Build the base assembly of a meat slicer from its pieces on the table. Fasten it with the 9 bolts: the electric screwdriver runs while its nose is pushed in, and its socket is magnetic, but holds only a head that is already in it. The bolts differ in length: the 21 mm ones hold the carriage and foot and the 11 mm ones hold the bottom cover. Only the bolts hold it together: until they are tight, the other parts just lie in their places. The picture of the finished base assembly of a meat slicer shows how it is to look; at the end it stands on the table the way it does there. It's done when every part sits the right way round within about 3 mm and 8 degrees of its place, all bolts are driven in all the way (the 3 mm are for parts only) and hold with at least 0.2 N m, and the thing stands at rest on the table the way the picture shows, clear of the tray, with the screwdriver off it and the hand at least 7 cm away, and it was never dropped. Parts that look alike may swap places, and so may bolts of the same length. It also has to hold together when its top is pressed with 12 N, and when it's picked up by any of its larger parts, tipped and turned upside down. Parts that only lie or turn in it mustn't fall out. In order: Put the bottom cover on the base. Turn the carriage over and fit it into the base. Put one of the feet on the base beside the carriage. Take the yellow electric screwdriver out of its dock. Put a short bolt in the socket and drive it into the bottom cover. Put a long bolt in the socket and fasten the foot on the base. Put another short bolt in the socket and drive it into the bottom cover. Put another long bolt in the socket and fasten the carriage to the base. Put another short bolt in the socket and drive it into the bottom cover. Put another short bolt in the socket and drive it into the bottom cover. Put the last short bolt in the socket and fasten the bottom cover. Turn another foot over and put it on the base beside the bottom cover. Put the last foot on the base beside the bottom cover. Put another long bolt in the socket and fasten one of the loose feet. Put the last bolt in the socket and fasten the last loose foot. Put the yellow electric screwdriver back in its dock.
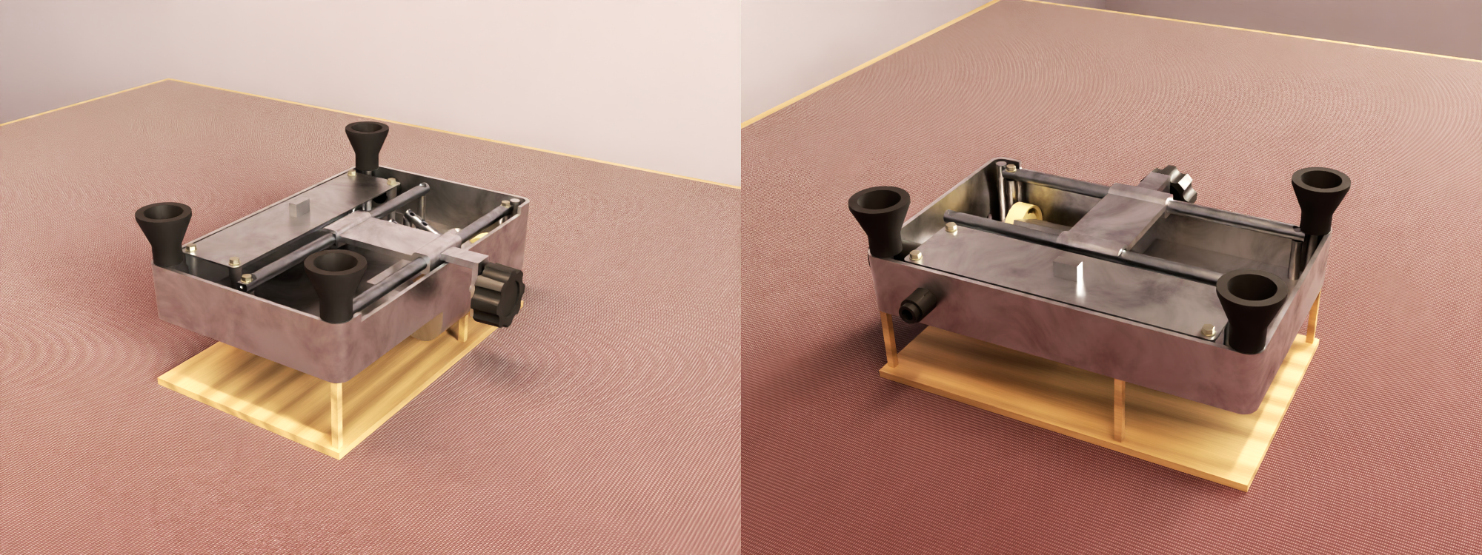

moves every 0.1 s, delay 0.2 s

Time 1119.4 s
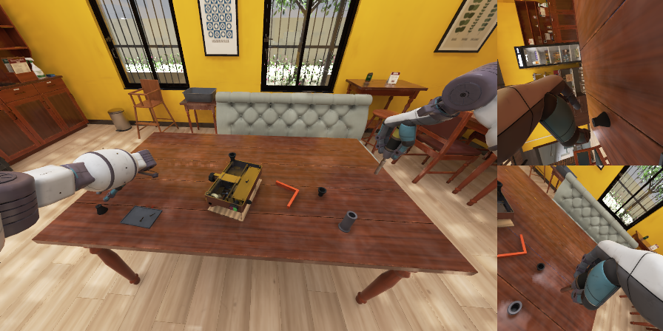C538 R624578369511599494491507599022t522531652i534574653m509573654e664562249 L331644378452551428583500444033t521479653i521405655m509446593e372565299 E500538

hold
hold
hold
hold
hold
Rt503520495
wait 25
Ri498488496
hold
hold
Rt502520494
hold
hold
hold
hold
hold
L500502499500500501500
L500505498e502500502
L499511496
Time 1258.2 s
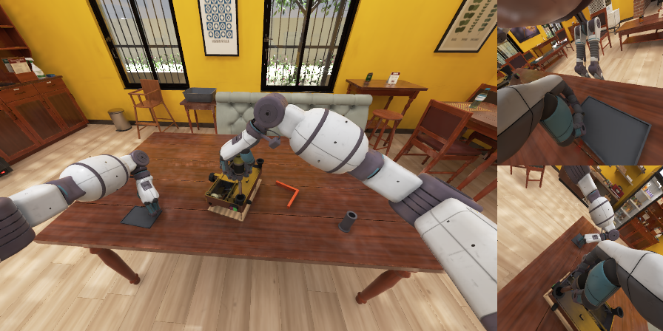C538 R491596358508599511400508500022t521531652i534574653m508573654e607577310 L389661363496598483425508566000t525451633i528434635m509444579e366576290 E500538

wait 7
L500499500
L500497500
L500494500
L501491501500498501500
L502489502499496501500
L503486504498493502500
L504486505497490503500
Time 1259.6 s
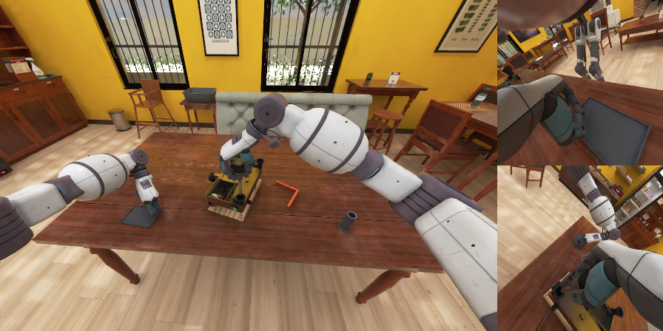C538 R491596358508599511400508500022t521531652i534574653m508573654e607577310 L389658363495598483424507565000t525451633i528434635m509444579e365575289 E500538

L506487506497487504500
L507489507496485505500e499493502
Re502498500 L507488508496484505500
L507488509495483505500
L507488508495483505500
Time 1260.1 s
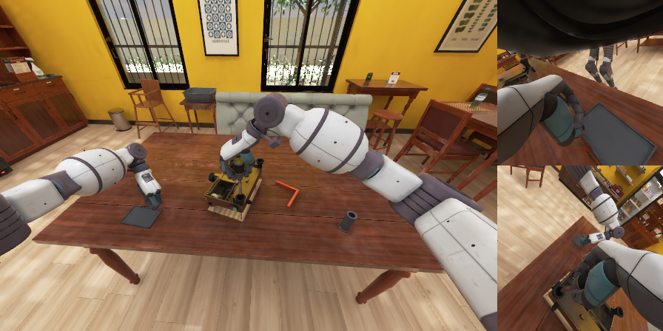C538 R491596358508599511400508500022t521531652i534574653m508573654e607577310 L391652366493597477413505549000t525451633i528434635m509444579e365573290 E500538

L508490507495483504500
L507489508495483504500
L506489509494483503500
L507490509494483503500
L507490508494484503500
